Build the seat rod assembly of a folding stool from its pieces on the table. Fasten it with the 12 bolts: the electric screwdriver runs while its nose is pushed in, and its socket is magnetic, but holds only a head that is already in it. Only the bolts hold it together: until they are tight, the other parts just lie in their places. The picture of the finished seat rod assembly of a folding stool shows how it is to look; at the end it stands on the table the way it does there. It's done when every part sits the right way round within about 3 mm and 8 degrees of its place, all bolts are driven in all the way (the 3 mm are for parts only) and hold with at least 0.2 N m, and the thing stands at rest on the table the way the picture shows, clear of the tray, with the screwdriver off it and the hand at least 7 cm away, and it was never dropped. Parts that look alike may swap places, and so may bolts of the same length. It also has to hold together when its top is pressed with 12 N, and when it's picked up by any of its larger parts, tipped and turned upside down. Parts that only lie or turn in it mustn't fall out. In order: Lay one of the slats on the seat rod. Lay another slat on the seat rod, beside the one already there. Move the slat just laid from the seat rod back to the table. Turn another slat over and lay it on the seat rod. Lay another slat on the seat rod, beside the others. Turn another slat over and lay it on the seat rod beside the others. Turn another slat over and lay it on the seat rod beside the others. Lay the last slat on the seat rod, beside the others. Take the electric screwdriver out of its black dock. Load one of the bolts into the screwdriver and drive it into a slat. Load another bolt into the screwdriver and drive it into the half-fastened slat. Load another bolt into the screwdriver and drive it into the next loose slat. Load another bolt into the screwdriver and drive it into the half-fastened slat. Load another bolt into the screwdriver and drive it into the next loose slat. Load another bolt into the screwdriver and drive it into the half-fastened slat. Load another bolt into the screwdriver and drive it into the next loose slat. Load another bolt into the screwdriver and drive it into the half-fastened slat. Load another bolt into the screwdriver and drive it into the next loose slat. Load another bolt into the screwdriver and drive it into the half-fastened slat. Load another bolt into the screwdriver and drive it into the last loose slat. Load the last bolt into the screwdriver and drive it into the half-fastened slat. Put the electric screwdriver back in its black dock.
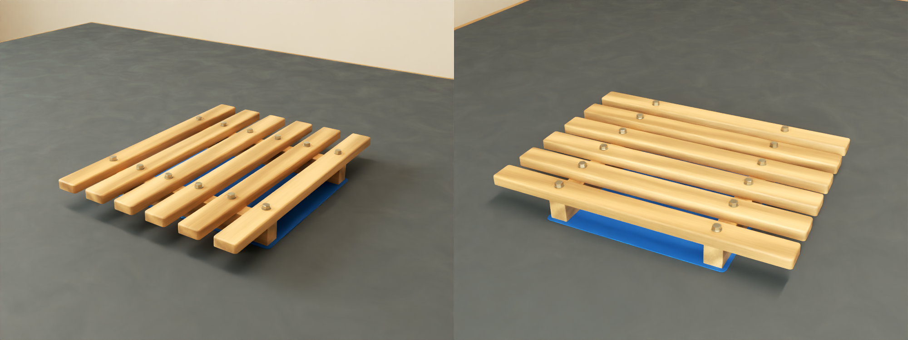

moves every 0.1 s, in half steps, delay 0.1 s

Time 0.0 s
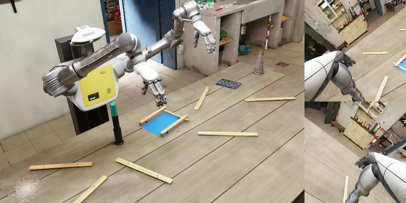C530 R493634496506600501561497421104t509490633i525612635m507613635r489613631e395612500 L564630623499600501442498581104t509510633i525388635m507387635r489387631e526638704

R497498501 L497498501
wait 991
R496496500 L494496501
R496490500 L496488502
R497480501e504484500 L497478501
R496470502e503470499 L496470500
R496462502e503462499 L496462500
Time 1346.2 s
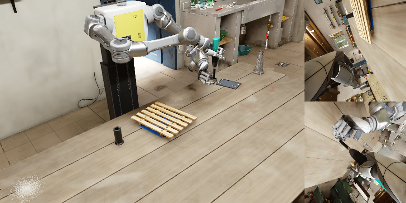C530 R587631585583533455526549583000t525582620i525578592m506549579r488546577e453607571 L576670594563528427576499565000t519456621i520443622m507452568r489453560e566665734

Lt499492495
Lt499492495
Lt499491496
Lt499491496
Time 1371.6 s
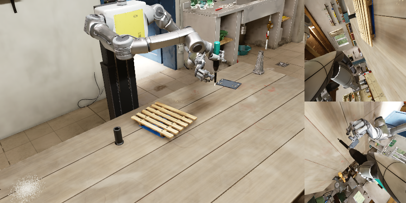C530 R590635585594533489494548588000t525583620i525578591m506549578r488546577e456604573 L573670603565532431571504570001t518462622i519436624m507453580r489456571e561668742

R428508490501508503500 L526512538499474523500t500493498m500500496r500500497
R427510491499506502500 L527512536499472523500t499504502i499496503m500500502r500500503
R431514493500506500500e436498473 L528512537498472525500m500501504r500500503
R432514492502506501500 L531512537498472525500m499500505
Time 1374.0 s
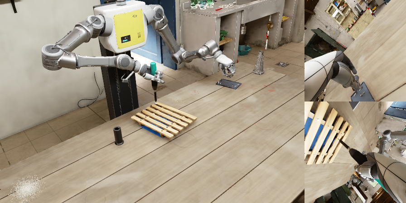C530 R504653570585533460522548585000t525583620i525578591m506549578r488546577e368608565 L615693655526597498442517580000t518460622i519438624m506453580r489456571e538684740

R463530498 L535516542501474524500
R483532501 L535520542501474524500
R494532501 L529532533500480519500
R499530502 L521542523501486513500
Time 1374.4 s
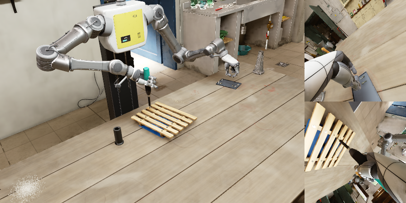C530 R494660568584532457525548584000t525583620i525578591m506549578r488546577e361610569 L622698666505600501424503565000t518460622i519438624m506453580r489456571e541682738

R498524503 L510538514501492506500
R496516502 L501530506
R496506502 L497518501
hold
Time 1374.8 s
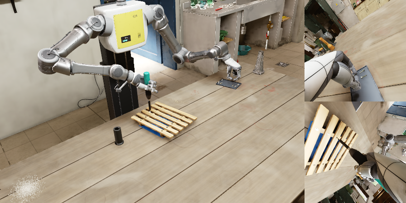C530 R494666568584532457525548584000t525583620i525578591m506549578r488546577e361614570 L625707669498600501420498560000t518460622i519438624m506453580r489456571e541683737

R500498504 L499500502
hold
hold
hold
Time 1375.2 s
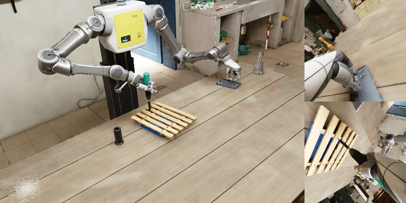C530 R494666568584532457525548584000t525583620i525578591m506549578r488546577e361615570 L625708669499600501420498560000t518460622i519438624m506453580r489456571e540683737

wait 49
R499500502
R502502501
R503504502
R502504504
R500502504
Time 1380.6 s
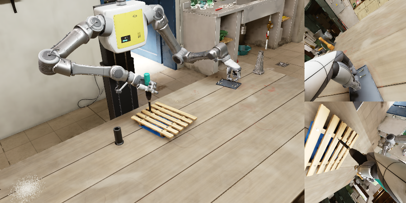C530 R495667568584532457525548584000t525583620i525578591m506549578r488546577e362616570 L625708669499600501420498560000t518460622i519438624m506453580r489456571e540683737

R498500503
R499500502
hold
R501498503
